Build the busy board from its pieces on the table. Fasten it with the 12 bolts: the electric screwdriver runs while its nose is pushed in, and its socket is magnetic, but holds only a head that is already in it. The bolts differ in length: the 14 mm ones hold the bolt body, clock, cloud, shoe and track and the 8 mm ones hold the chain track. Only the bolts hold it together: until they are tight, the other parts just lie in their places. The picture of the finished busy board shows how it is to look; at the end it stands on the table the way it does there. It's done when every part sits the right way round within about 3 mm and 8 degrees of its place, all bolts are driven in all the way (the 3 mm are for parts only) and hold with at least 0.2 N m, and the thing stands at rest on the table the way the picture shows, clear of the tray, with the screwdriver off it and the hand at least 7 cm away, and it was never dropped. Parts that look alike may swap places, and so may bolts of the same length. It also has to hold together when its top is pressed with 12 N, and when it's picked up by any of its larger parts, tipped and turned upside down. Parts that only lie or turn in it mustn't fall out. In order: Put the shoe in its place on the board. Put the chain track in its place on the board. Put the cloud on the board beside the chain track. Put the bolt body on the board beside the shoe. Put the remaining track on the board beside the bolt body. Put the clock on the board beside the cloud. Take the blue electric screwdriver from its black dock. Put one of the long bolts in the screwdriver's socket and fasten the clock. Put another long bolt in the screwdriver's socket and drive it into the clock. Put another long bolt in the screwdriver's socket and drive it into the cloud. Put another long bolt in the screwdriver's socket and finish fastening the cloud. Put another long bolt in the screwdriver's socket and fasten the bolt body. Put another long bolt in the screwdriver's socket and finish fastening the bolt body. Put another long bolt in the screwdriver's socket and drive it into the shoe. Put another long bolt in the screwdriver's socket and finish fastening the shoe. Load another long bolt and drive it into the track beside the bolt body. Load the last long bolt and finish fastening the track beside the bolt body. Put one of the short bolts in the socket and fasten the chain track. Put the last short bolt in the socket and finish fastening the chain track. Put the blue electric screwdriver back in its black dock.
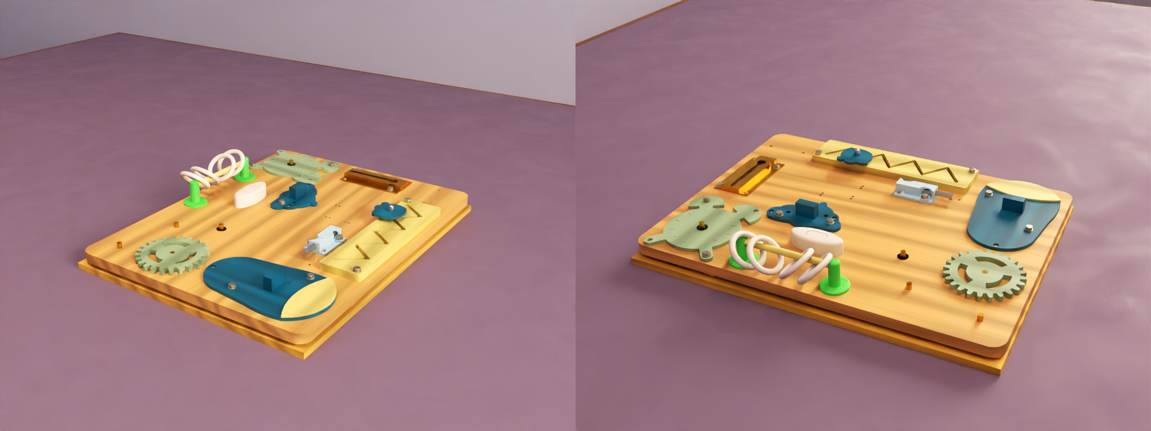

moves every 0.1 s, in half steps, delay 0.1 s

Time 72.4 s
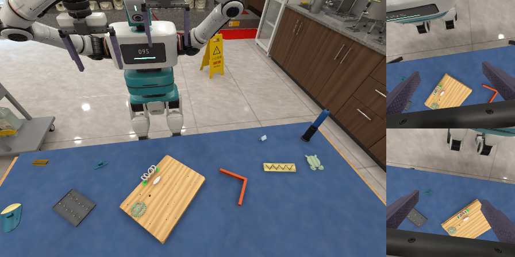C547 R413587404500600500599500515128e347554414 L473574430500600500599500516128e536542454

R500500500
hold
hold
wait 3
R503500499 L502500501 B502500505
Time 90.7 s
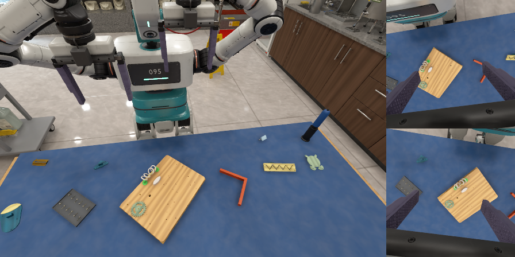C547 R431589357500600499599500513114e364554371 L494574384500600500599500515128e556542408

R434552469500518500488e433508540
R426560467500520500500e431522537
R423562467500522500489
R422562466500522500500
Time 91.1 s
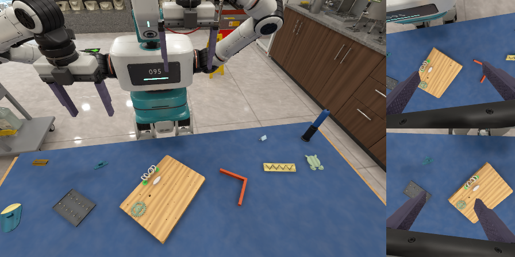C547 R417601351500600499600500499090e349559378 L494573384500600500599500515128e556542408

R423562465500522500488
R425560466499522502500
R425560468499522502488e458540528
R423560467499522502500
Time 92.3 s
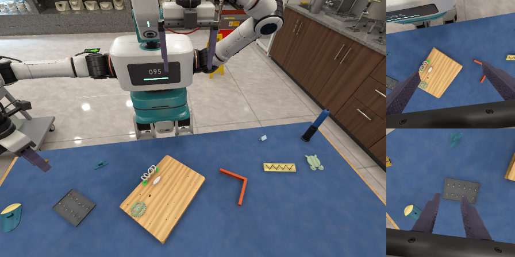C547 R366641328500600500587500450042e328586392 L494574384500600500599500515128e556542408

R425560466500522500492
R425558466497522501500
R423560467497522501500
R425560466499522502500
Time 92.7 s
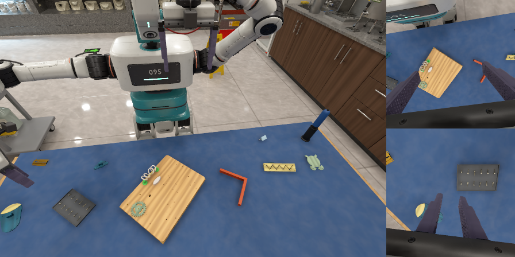C547 R349655320500600500577500436034e328589392 L494573384500600500599500515128e556542408

R425562466499522502493
R425562466499520502500
R425560466497520501495
R426558464497522501500
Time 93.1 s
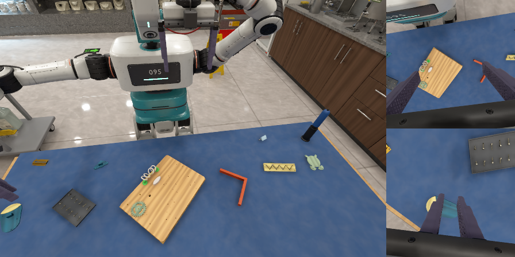C547 R332669313500600501566500425022e331592386 L494574384500600500599500515128e556542408

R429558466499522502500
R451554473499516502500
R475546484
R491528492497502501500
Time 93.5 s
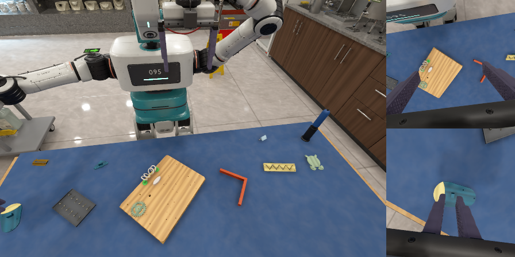C547 R319681307500600501555501416022e337597377 L494574384500600500599500515128e556542408

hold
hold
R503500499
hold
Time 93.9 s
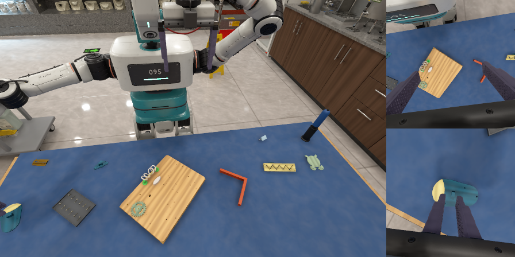C547 R318683307500600500554500416022e337598377 L494574384500600500599500515128e556542408

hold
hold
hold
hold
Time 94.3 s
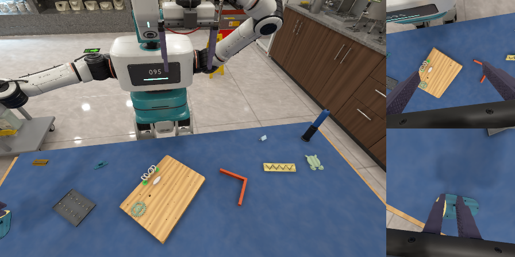C547 R319683307499600499554500416022e337598377 L494574384500600500599500515128e556542408

hold
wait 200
R496502495499498502500
R488508482496494507500
R477514469490490512500e511500486
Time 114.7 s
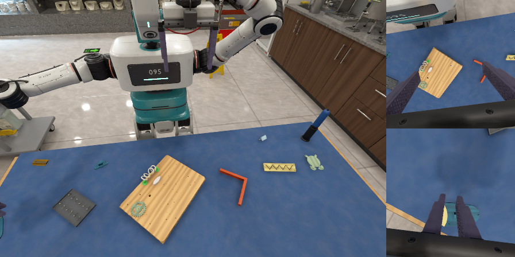C547 R317684305497600498556500417022e338598376 L494574384500600500599500515128e556542408

R465520454485484519500 Le502498501
R463526450484482521500e515514484
R471530460487486516500
R480524473491492511500
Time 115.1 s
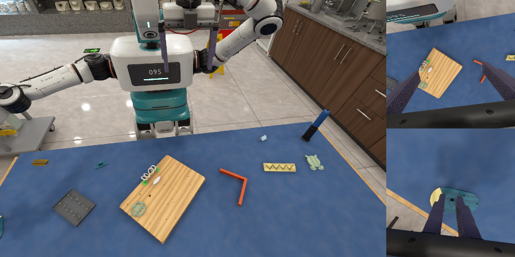C547 R311689295486598487565500424022e341601372 L494574384500600500599500515128e555542408

R489526488
R496520495
R498512499
hold
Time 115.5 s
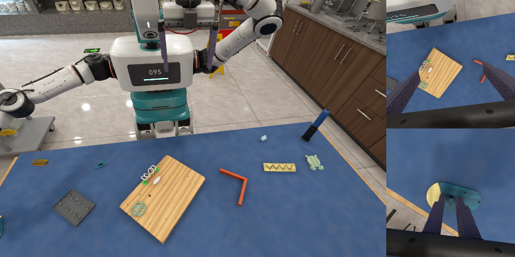C547 R309694294484598485566500425022e343604371 L494574384500600500599500515128e555542408

hold
R500500500500500500478
hold
hold
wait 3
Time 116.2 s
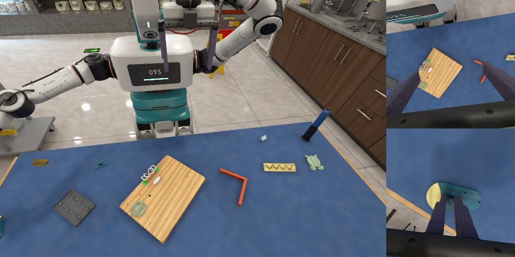C547 R309694294484597485566500425007e343604371 L494574384500600500599500515128e555542408

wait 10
R502500504
R511496516
R520494532
R530496546
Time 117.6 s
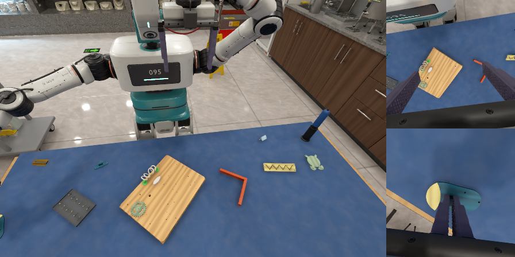C547 R311693296483597485566500425007e338600376 L494574384500600500599500515128e555542408

R534500551
R530504543
R522506529501498498514
R512504515500500500513
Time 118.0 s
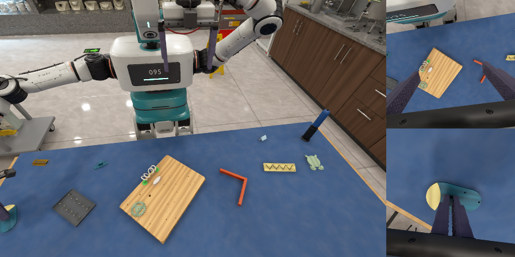C547 R317693306483597484566499425007e331597385 L494574384500600500599500515128e555542408

R502500504500500500500
hold
hold
hold
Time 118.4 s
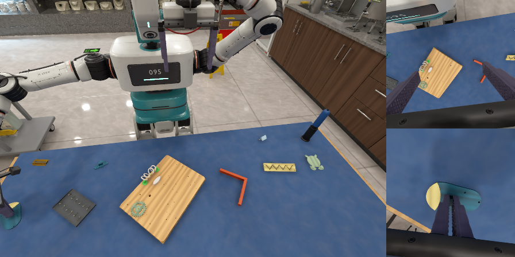C547 R318694307483597484567499425007e331597386 L494574384500600500599500515128e555542408

hold
hold
hold
hold
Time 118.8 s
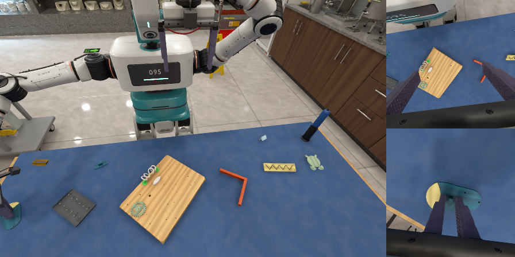C547 R318694307483597484567499425020e331597386 L494574384500600500599500515128e555542408

R500502500504500498500
R500502500512500489500
R498502499518500483500
R498502499520500480500
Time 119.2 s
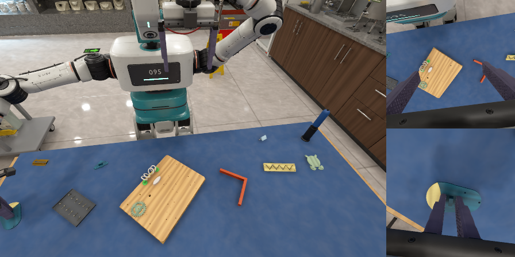C547 R317694307490599492567501425020e334599381 L494574384500600500599500515128e555542408

R503502499517500480500
hold
R500500500502500497500
hold
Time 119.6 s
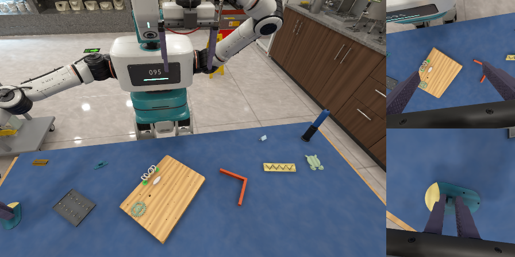C547 R318694307500600500567500425020e340603374 L494574384500600500599500515128e555542408

R500500500500500500480
hold
hold
hold
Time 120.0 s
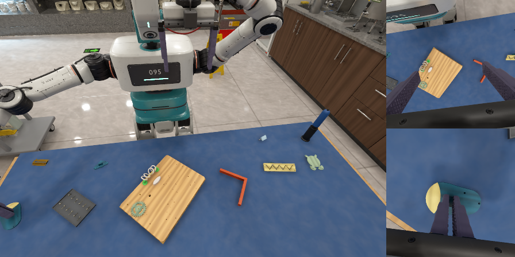C547 R318694307500600500567500425007e340603374 L494574384500600500599500515128e555542408

hold
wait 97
R500496500 L500498500
R500488500 L500490500e497490508
R502478501500502500500 L503484499e496484517
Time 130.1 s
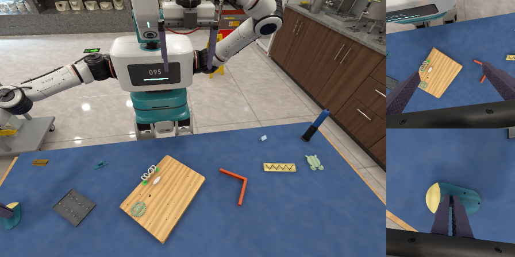C547 R318693307500600500567500425007e340602374 L494573384500600500599500515128e555541409

R509460501500508500500 L513488499e503488521
R527450498500520500500 L527504496
R562462497500538500500 L543538492e539512528
R590480496500552500500 L556568491e557524534
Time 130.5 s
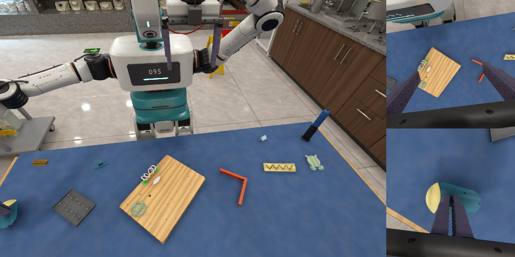C547 R325684306500600500554500416007e337596377 L499575383500600500599500515128e559541414

R602490497500556500500 L560578491
R602496497501558498500 L560578489
R601498494501558498500e515484484 L558578487e552552515
R603498492501556498500 L557578489
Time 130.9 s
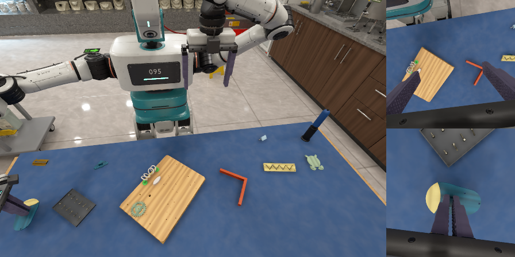C547 R347683305499600500513500401007e338592376 L512592381500600500599500515128e572551418

R603498495500556500500 L559578490
R603498495498558499500 L558578487e543552523
R601496494498558499500 L560578489
R603496495501556498500 L559576490
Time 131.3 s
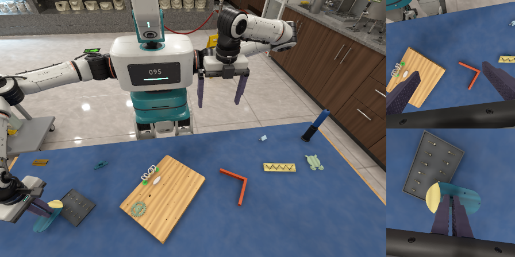C547 R370682304499600500470499404007e344590370 L525610378500600500599500515128e582564423

R603496495501556498500e544484464 L560576489
R603498495500556500500 L560578489
R601496494498556499500 L559578490
R600496496498556499500 L559578490
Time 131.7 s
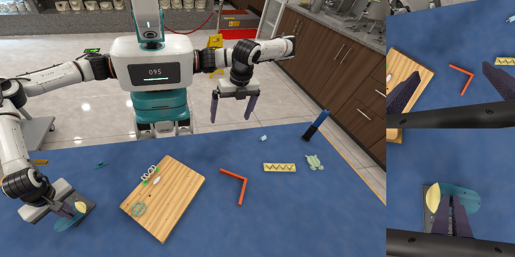C547 R392682302499600500434500425007e355587362 L538627376500600500599500515128e589576429

R601496494498558499500 L560578489e516540534
R601498494500558500500 L560578489
R601498494500556500500 L560576489
R600496493498556499500e575492472 L553572491
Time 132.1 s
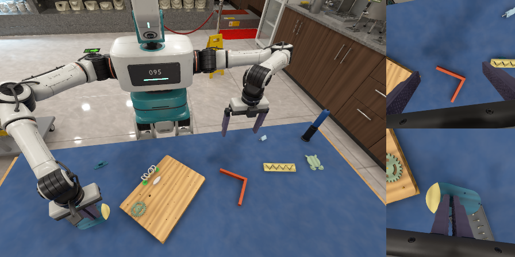C547 R415681301499600500408499460007e369586355 L551645373500600500599500515128e592585436

R600498493498556499500 L540554493
R600498493498556499500 L527534496
R601498494498556499500 L513516499
R604496493498556499500
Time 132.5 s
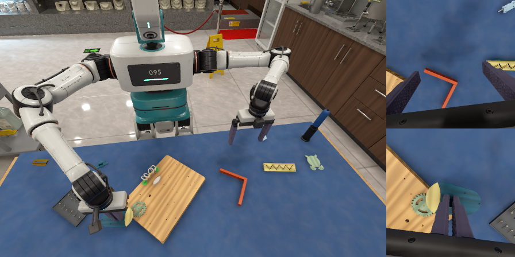C547 R437681300499600500400499502007e387586350 L558653373500600500599500515128e593589439

R603494495500556500500
R601494494500556500500
R600498496498554499500
R588506497498548499500
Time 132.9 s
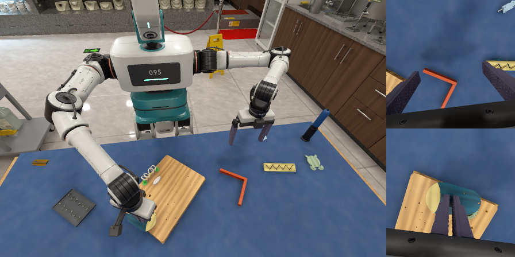C547 R459680299499600501410499543007e409591350 L558653373500600500599500515128e593589439

R553522499497530501500
R523530498498512499500
R505520496498504499500 L498500499
R501506498
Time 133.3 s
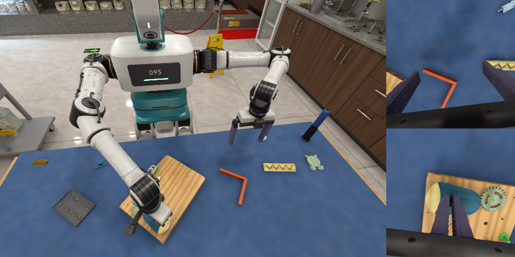C547 R467684299499600500417500556007e417596351 L558653372500600500599500515128e593589439

R500500500
hold
hold
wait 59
R501504498
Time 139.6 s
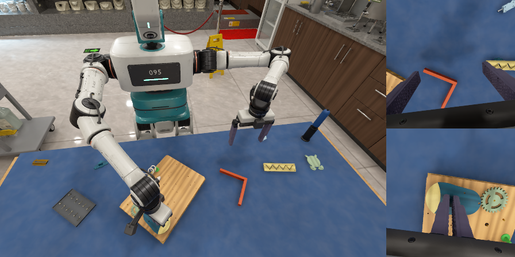C547 R467684299499600499417500556007e417596351 L558653372500600500599500515128e593589438

R501514498
R501520498
R502520497
R501514498
